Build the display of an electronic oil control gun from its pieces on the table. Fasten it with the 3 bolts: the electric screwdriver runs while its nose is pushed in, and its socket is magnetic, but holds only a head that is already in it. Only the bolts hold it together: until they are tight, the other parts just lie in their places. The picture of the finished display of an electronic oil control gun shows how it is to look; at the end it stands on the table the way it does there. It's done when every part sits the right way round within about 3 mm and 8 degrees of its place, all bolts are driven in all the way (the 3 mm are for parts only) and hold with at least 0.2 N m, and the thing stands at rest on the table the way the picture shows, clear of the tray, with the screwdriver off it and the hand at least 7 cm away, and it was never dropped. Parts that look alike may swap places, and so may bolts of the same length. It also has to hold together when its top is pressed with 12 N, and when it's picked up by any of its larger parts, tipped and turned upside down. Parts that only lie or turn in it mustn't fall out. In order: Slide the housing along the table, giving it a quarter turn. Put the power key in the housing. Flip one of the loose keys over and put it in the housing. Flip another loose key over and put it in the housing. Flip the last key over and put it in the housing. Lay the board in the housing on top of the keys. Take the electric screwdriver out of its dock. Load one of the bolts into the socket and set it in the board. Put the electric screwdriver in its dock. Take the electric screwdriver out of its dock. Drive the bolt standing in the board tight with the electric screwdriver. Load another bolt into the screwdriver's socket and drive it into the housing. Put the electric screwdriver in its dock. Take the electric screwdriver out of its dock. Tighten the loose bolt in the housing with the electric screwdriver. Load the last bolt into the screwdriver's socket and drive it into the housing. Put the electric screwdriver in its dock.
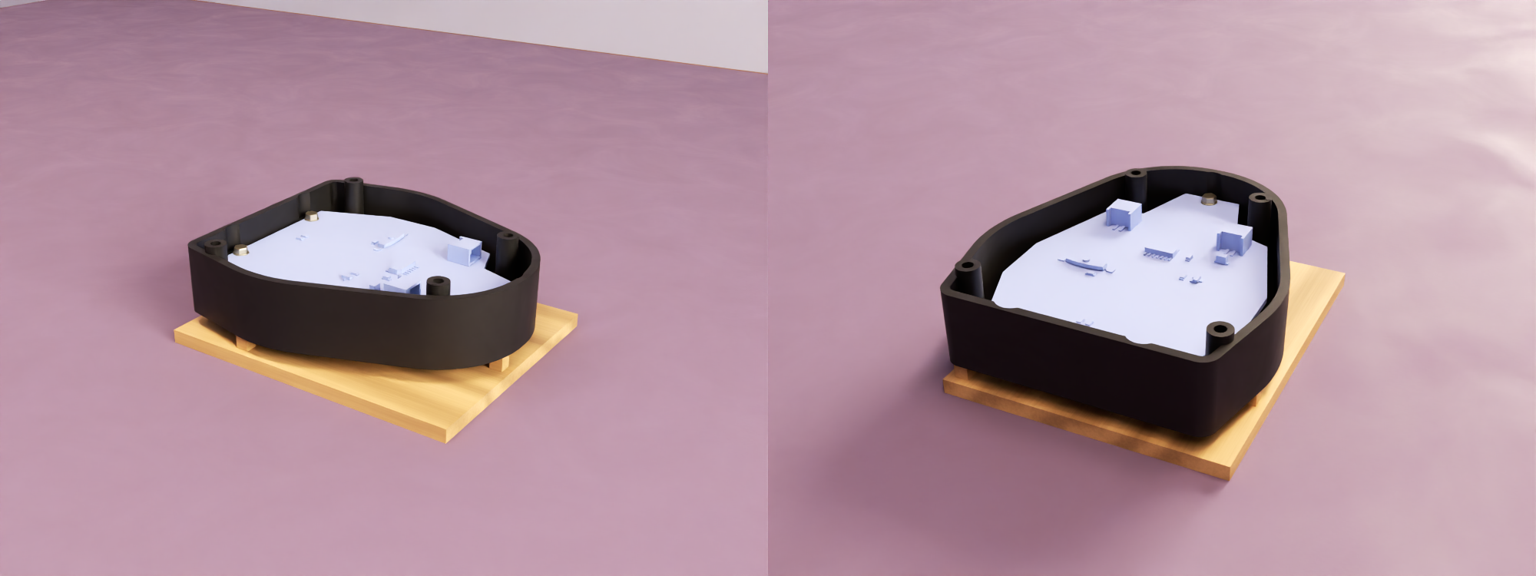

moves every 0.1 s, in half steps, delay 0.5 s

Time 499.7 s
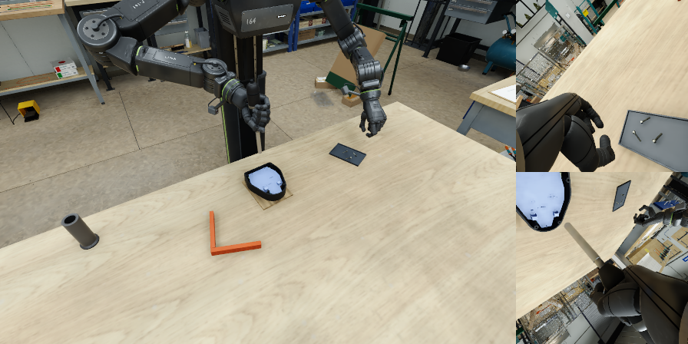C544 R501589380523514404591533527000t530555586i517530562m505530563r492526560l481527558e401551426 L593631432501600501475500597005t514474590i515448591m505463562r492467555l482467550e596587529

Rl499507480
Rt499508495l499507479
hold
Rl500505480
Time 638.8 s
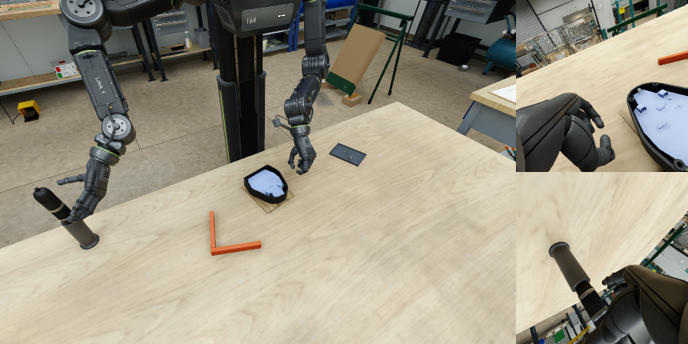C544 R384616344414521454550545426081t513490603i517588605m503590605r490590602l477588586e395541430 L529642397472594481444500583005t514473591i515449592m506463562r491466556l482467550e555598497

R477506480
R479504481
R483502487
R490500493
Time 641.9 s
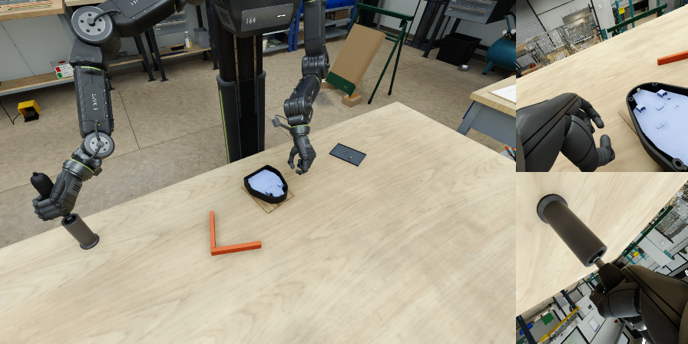C544 R372612335414513451550531419000t529554585i517531563m504531564r492528561l481529559e396543430 L529642397472594481445500583005t514473591i515449592m506463562r491466556l482467550e555598497

R592464536500474500500t498507496m500505481r499508478
R606484541500470500500m500505480
R613494543500468500500i500508483r499508477
R615498544500466500500i500508482r499509478
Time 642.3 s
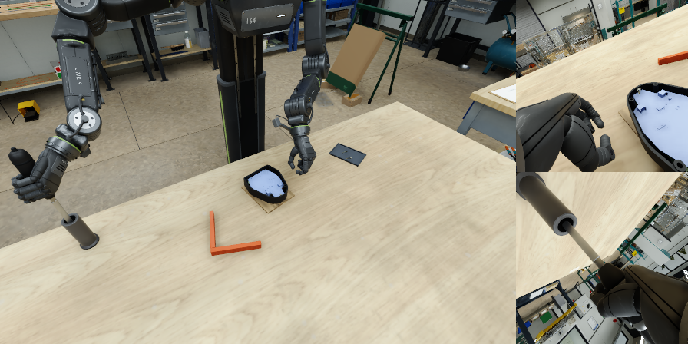C544 R373594335414513450552531420000t529554586i516531563m505531563r492528561l481528559e391529434 L529643397472594481444500583005t514473591i515449592m506463562r491466556l482467550e555598497

R615498544500466500500t498508495m500505480e495494510
R615498546502466500500
R615498544502466500500t498508494m500505479
R613498543502466500500i500508482
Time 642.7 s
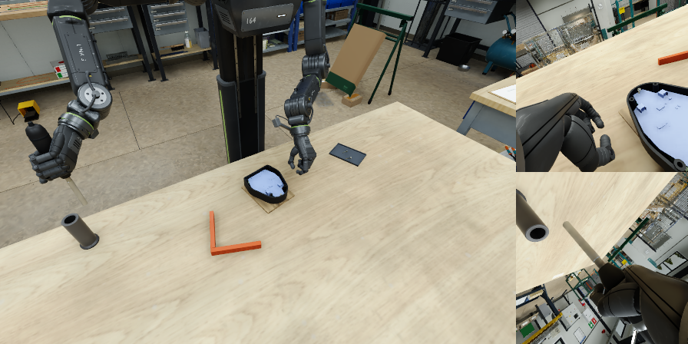C544 R390588340424513437563532429000t529554586i516530563m505530563r492527561l481528558e389522437 L529643397472594481444500583005t514473591i515449592m506463562r491466556l482467550e555598497

R616500542500466498500i500508481
R616500542500466498500
R616500542500466500500
R616500542502466500500t498508495
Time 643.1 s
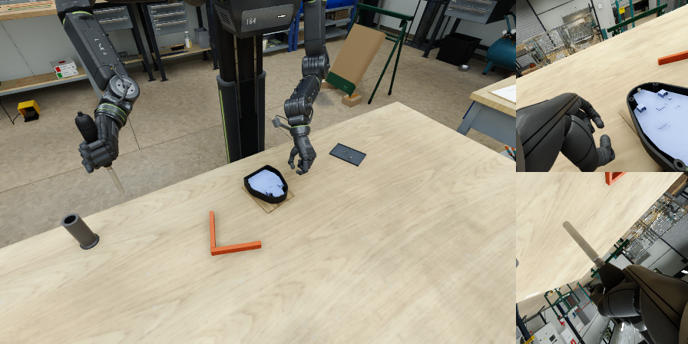C544 R410588347438513423576532444000t529554586i516530562m505530563r492526561l481528558e388521438 L529643397472594481444500583005t514473591i515449592m506463562r491466556l482467550e555599497

R616498542502466500500
R616498542502466500500m499506479
R615498544500464500500
R615498544500464500500i501508481
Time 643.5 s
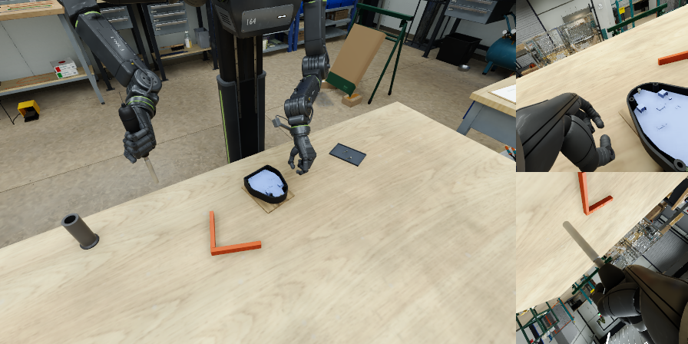C544 R431588354455513412586532460000t529555585i516529562m505529562r492526561l481528558e389523437 L529643397472594481444500583005t514473591i515449592m506463562r491466556l482467550e555599497

R615498544500464500500t497508494
R618496542502466500500
R618496540502466498500i500508480
R618496540502466498500e530550472
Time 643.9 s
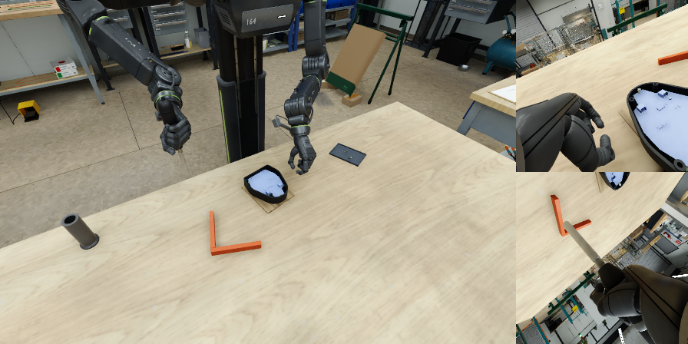C544 R452588361473514405592533479000t529555586i516529562m504529562r492526560l481528558e390528434 L529643397472594481444500583005t514473591i515449592m506463562r491466556l482467550e555599497

R616498542502464500500
R611498543500466500500m500506479
R604498541500468500500t497508495
R586496534502474500500
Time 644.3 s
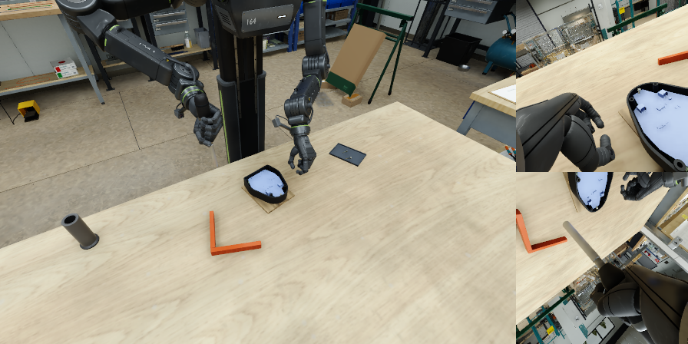C544 R473588367493513401594533498000t529555585i517529562m504529562r492526560l481528558e393537431 L529643397472594481444500583005t514473591i515449592m506463562r491466556l482467550e555599497

R553496521502482500500
Rt498508495
hold
hold
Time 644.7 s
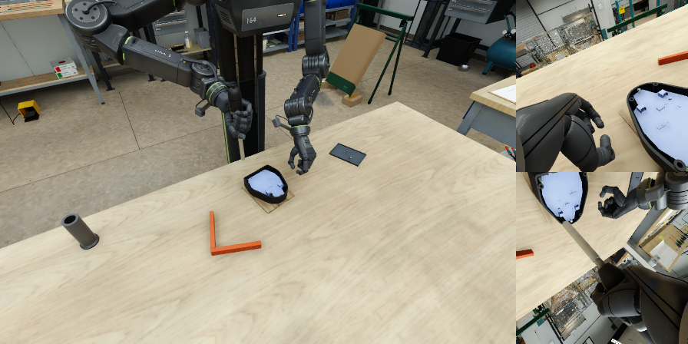C544 R493588374513514402593533517000t529555585i516529562m504529562r492526560l481528558e400546426 L529643397472594481444500583005t514473591i515449592m506463562r491466556l482467550e555598497

hold
hold
Rt497509495
hold
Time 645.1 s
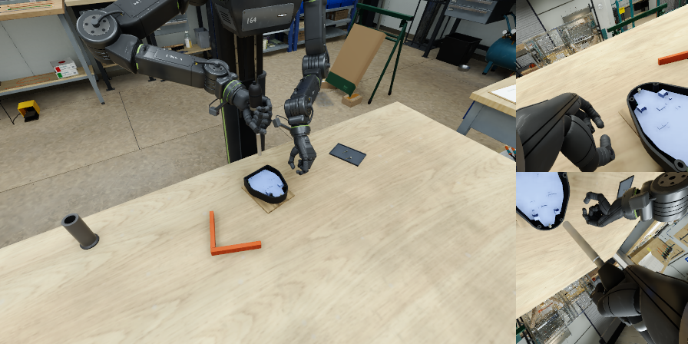C544 R502588377523514404591533526000t529555585i516529562m505529562r492526560l481528558e402549424 L529643397472594481444500583005t514473591i515449592m506463562r491466556l482467550e555598497

hold
Rl500506480
hold
hold
Rt497509493l500506480
hold
hold
Rt497509494
Rr500510478l500506480
hold
hold
Rt498509494
hold
Rr499510478
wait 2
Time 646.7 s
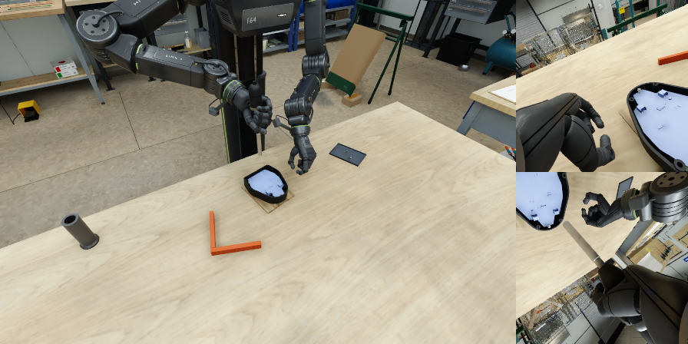C544 R502588377523514404591533526000t530555585i516529561m505529562r492526560l481528558e402549424 L529643397472594481444500583005t514473591i515449592m506463562r491466556l482467550e555598497

Rt498509494
hold
hold
hold
Rr498510478
hold
hold
Rt498508494
hold
hold
Rt499508495m500506479r499510478
hold
hold
hold
Rt498508495
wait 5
Rr500510478
R504500500
R515506491
R527516478502500502500
R542528463502500504500r499510478
R553538451504500506500e558536466
R562542446504500506500
R562544446502500506500t497508495
R551544457502500504500
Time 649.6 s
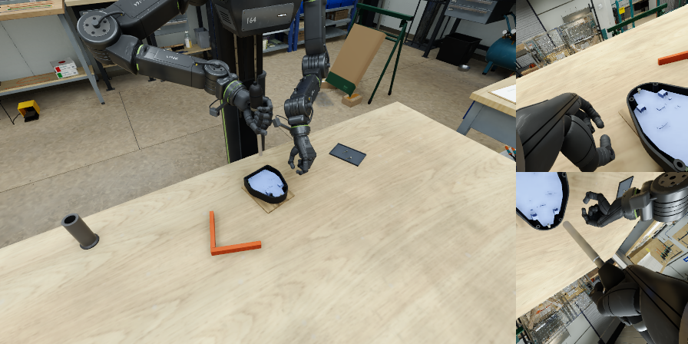C544 R504589376523514404591533526000t531555585i516529561m505529562r493526560l481528558e404551423 L529642397472594481444500583005t514473591i515449592m506463562r491466556l482467550e555598497

R536546474502500504500i500509481
R519544489r498510478
R506542498
R502534504
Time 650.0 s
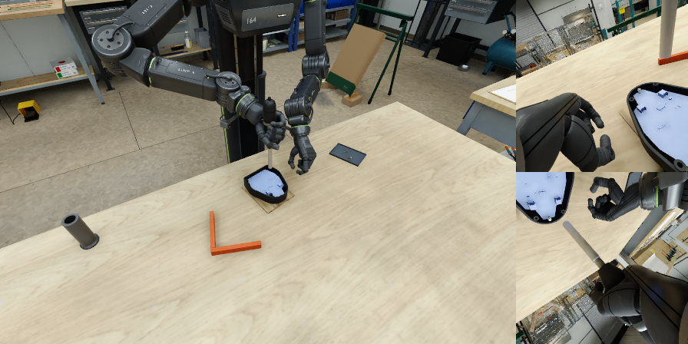C544 R513596367522516404589536527000t531555585i516529561m505529562r493526560l481528558e416558417 L529643397472594481444500583005t514473591i515449592m506463562r491466556l482467550e555598497

R500526504
R502514504
hold
hold
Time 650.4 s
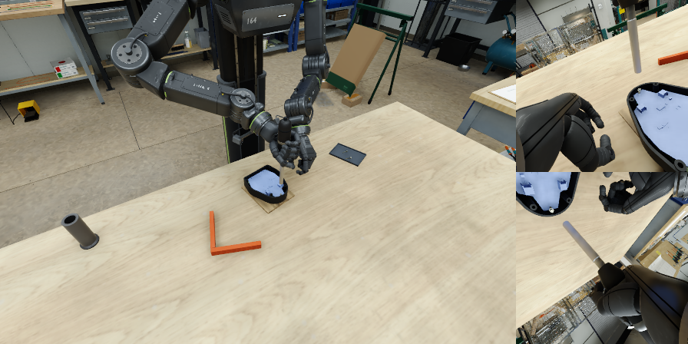C544 R519605361522516404589537527000t530555585i516529561m505529562r492526560l481528558e422564416 L529643397472594481444500583005t514473591i515449592m506463562r491466556l482467550e555598497

Rr499510478
Rt498508495
Rm499506479
hold
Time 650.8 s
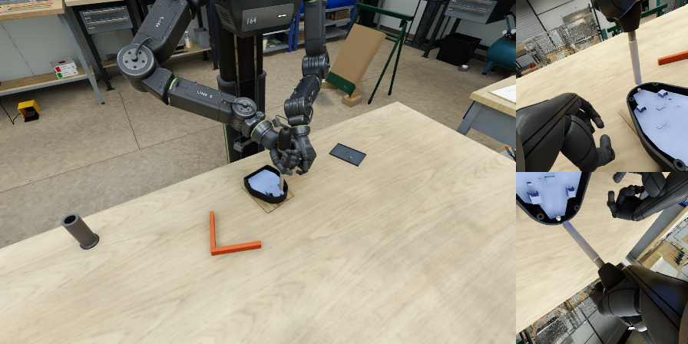C544 R519609362522517404589538527000t530555585i516529561m505529562r492526560l481528558e423566417 L529643397472594481444500583005t514473591i515449592m506463562r491466556l482467550e555598497

hold
hold
hold
Rm500506479
hold
hold
hold
hold
hold
Ri500509482
hold
hold
hold
Rr500510478
hold
hold
hold
hold
Rr499510478
hold
hold
hold
hold
Rr498510478
hold
hold
hold
hold
hold
hold
Rl500507480
Rr499510478
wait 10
R496498500502500498500
R490500493507500492500
R483504489511500487500
R481506487513500483500r500510478
R479506485515500483500
R481506485515500483500
R481506487513500485500
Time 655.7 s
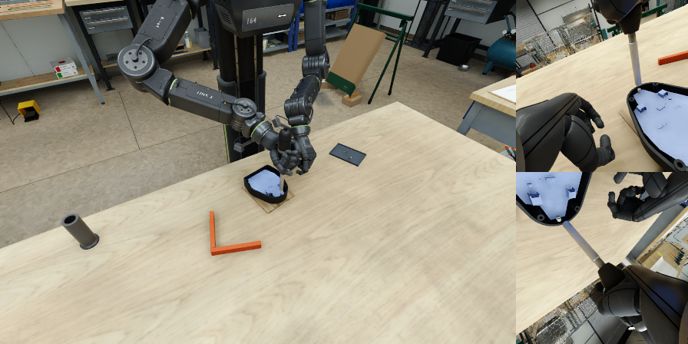C544 R519610361522517404589537527000t531555586i516529561m505529562r492526560l481528558e422566417 L529643397472594481444500583005t514473591i515449592m506463562r491466556l482467550e555598497

R483506489511500487500
R486508493509500489500r499510478
R494510498
R500508502
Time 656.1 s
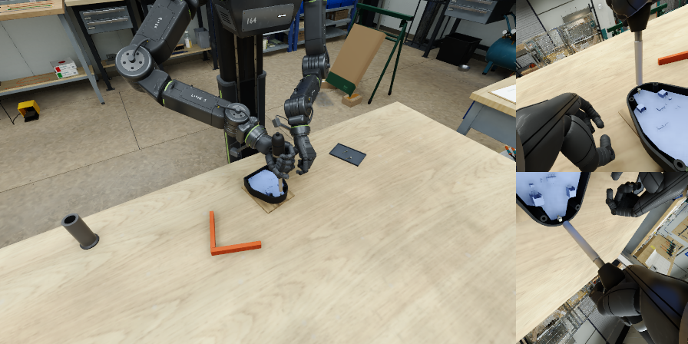C544 R515611358524522406592525529000t531555586i516529561m505529562r493526560l481528558e420568420 L529643397472594481444500583005t514473591i515449592m506463562r491466556l482467550e555598497

hold
Rr498510478
hold
hold
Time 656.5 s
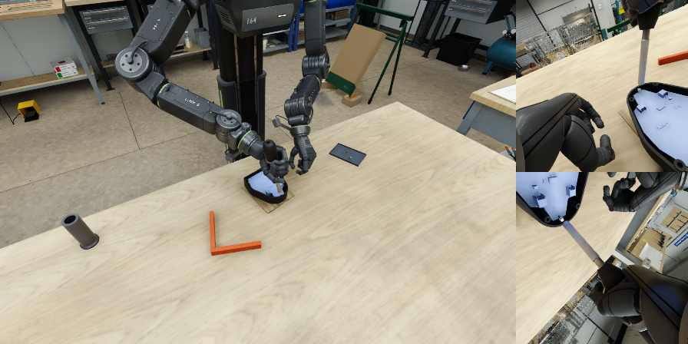C544 R513613356526526407594515531000t531555586i516529561m505529562r493525560l481528558e419570423 L529643397472594481444500583005t514473591i515449592m506463562r491466556l482467550e555598497

hold
hold
hold
hold
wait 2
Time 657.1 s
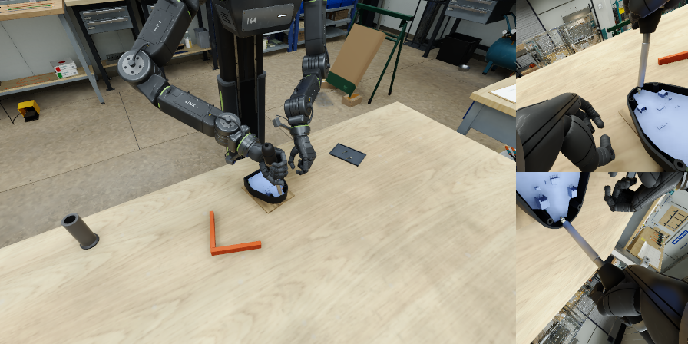C544 R513614356526526407594515531000t531555585i516529561m505529562r493525560l481528558e419571423 L529643397472594481444500583005t514473591i515449592m506463562r491466556l482467550e555598497

hold
Ri501510483m500506479r499510478
hold
hold
hold
hold
hold
hold
hold
hold
hold
hold
hold
hold
Ri500510483
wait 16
Rr500510478
hold
hold
hold
Rr499510478
hold
R500498504
R502502504
R504504504
R504504504i501509483r498510478
hold
R500500504
R500500504
hold
R502500504
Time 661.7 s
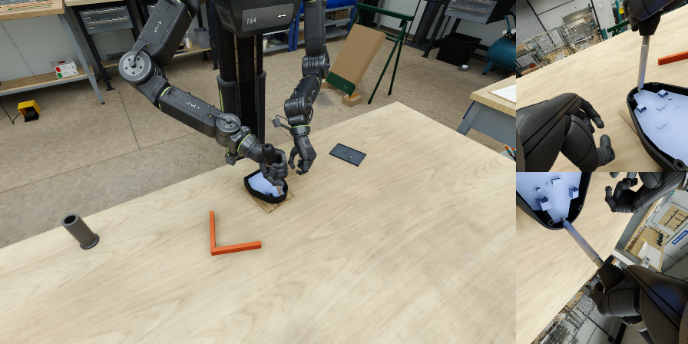C544 R513615356526526407594515531000t531555585i516529561m505529562r493525560l481528558e419572424 L529643397472594481444500583005t514473591i515449592m506463562r491466556l482467550e555598497

R502502504
hold
R500500504
R500496502
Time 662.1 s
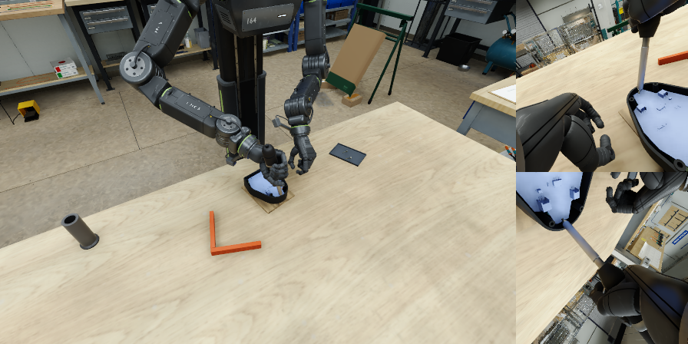C544 R513615356526527407594515531000t531555585i516529561m505529562r492525560l481527558e420572424 L529643397472594481444500583005t514473591i515449592m506463562r491466556l482467550e555598497

hold
hold
Rr499510478
hold
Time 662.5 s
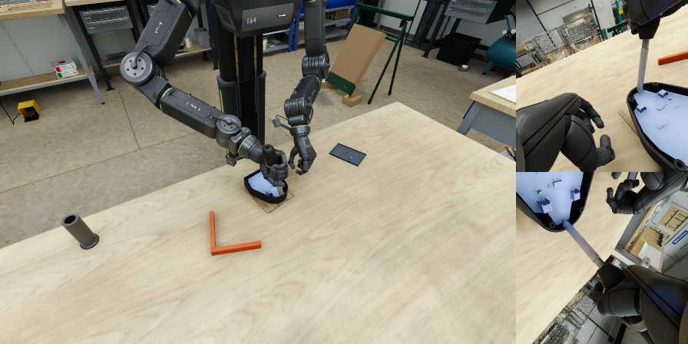C544 R513616356526527407594515531000t531555585i516529561m505529562r492525560l481527558e420573424 L529642397472594481444500583005t514473591i515449592m506463562r491466556l482467550e555598497

hold
R502498504
hold
hold
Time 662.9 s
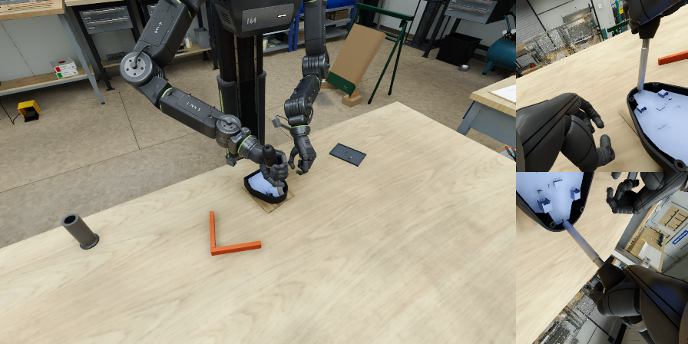C544 R513616356526527407594515531000t531555585i517529561m505529562r492525560l481527558e420572424 L529642397472594481444500583005t514473591i515449592m506463562r491466556l482467550e555598497

hold
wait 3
Ri500510483
hold
hold
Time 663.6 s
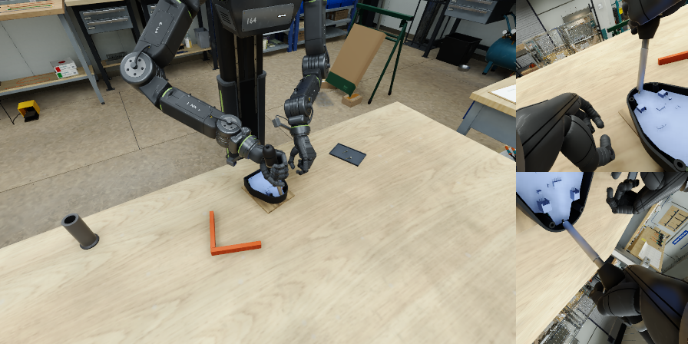C544 R513616356526527407594515531000t531555585i517529561m505529562r492525560l481527558e420573424 L529643397472594481444500583005t514473591i515449592m506463562r491466556l482467550e555598497

hold
hold
Rm499506479
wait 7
Rm500506479
hold
hold
hold
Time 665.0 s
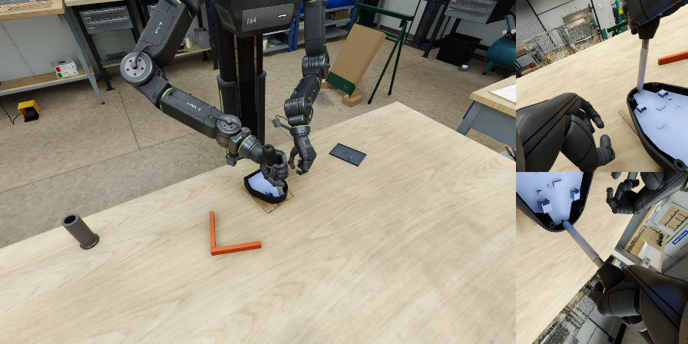C544 R513616356526527407594515531000t531555585i516529561m504529562r492525560l481527558e420573424 L529643397472594481444500583005t514473591i515449592m506463562r491466556l482467550e555598497

hold
hold
hold
hold
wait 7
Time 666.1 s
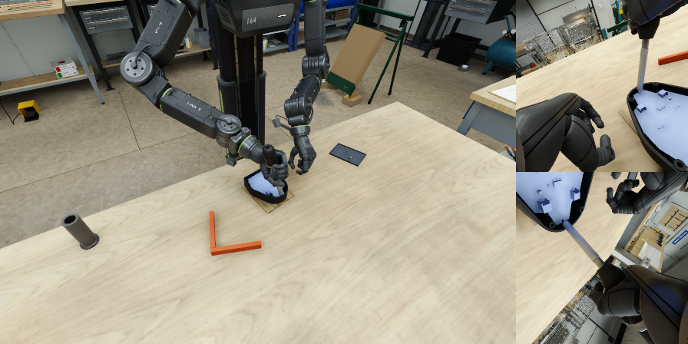C544 R513616356526527407594515531000t531555585i516529561m504529562r492525560l481527558e420573424 L529643397472594481444500583005t514473591i515449592m506463562r491466556l482467550e555598497

hold
hold
Ri501509483
hold
Rr500510478
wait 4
Rr499510478l500505480
hold
hold
Rr498510478l500507481
Rl500506480
Rl500505480
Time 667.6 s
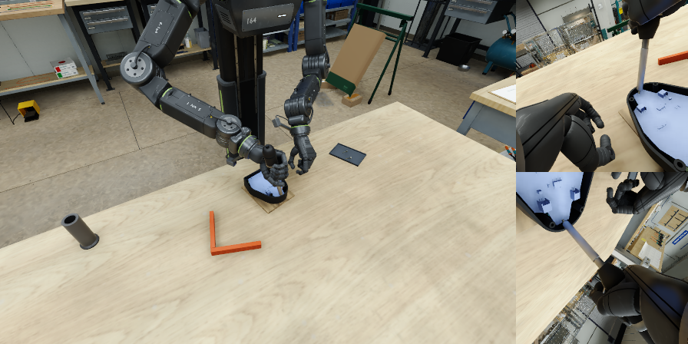C544 R513616356526527407594515531000t531555585i517529561m505529562r493525560l481527558e420573424 L529643397472594481444500583005t514473591i515449592m506463562r491466556l482467550e555598497

R500496502l500507480
R498494502l500506480
R498492502l501506480
R500490502m500507479l500507480
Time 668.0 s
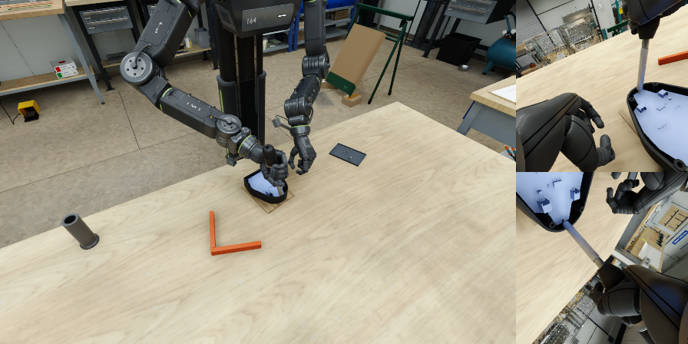C544 R513616356526527407594515531000t531555585i517529561m505529562r492525560l480527558e420573424 L529643397472594481444500583005t514473591i515449592m506463562r491466556l482467550e555598497

R504490504500500502500
R505492508498500506500l501506480
R507492510495500508500l500507480
R507494510493500508500
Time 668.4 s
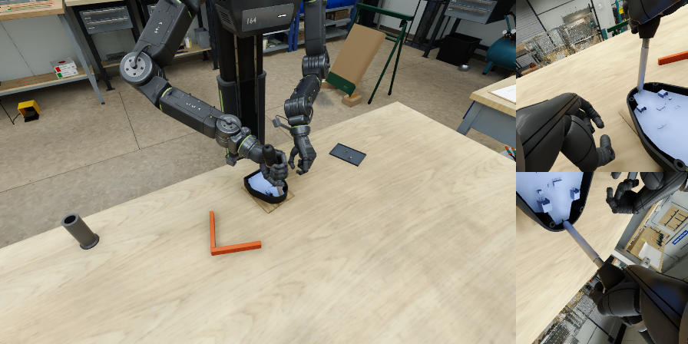C544 R513615356526527407594515531000t531555585i517529561m505529562r492525560l481527558e419572424 L529643397472594481444500583005t514473591i515449592m506463562r491466556l482467550e555598497

R509492511493500508500l501505480
R509494511493500508500i500510483l500507480
R509492511493500510500
R509494511495500508500r499510478l501505480
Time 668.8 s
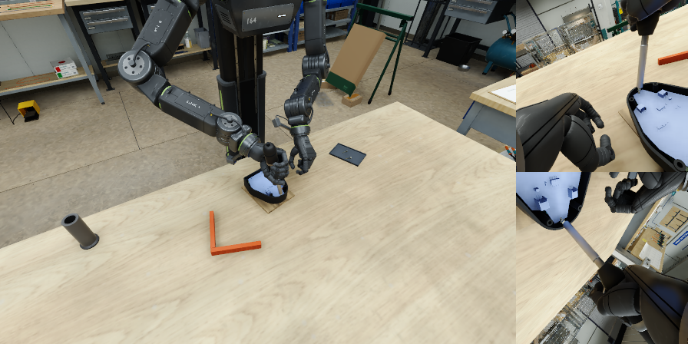C544 R514614357525526407594518530000t531555585i517529561m505529562r492525560l481527558e419571423 L529643397472594481444500583005t514473591i515449592m506463562r491466556l482467550e555598497

R509494511495500508500l500507480
R509494511495500508500
R509494511493500510500l501505480
R509494511493500508500l500507480
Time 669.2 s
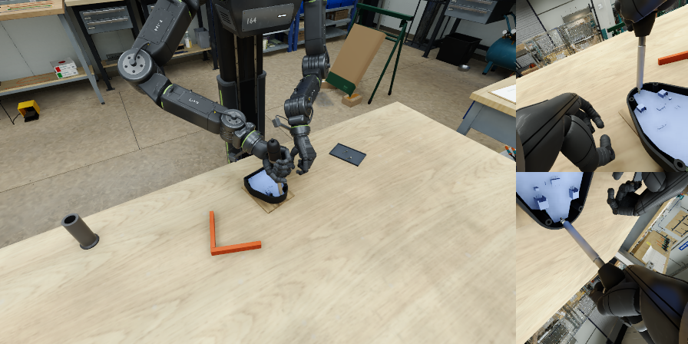C544 R515613358524523406593523529000t531555585i516529561m505529562r492525560l481527558e420570421 L529643397472594481444500583005t514473591i515449592m506463562r491466556l482467550e555598497

R509494511493500508500
R509494513495500508500l500505480
R509496513495500508500l500507480
R509496511495500508500
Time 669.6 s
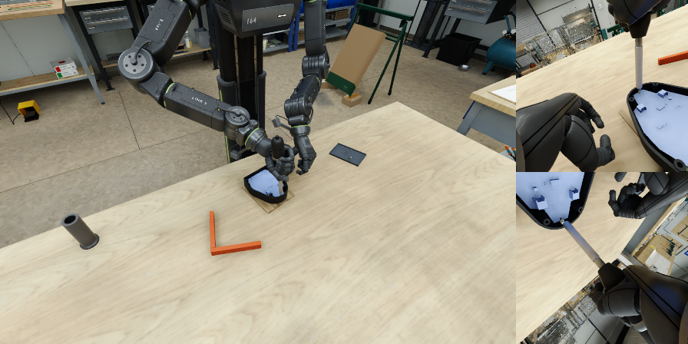C544 R517613359523520405591529528000t531555585i516529561m505529562r492525560l481527558e421569420 L529643397472594481444500583005t514473591i515449592m506463562r491466556l482467550e555598497

R509496509495500508500l501506480
Rl500507479
R504496506
Rl500505480
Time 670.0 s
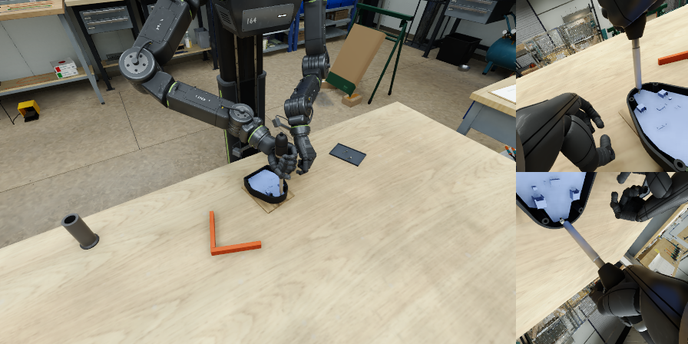C544 R518612361522518404590534527000t531555585i516529561m505529562r492525560l481527558e422568419 L529643397472594481444500583005t514473591i515449592m506463562r491466556l482467550e555598497

R500496502500500500500
hold
hold
hold
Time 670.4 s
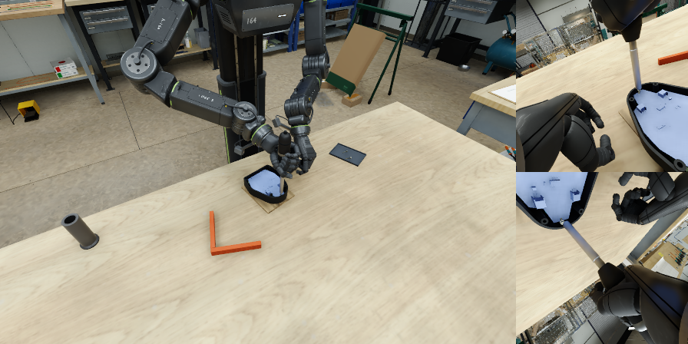C544 R519612361522516404589538526000t531555585i516529561m505528562r492525560l481527558e423568418 L529643397472594481444500583005t514473591i515449592m506463562r491466556l482467550e555598497

hold
Rl501506480
hold
Ri501510483
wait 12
Rl500505480
hold
hold
hold
hold
hold
Rr500510478
Rl501506480
hold
hold
hold
Rr499510477
hold
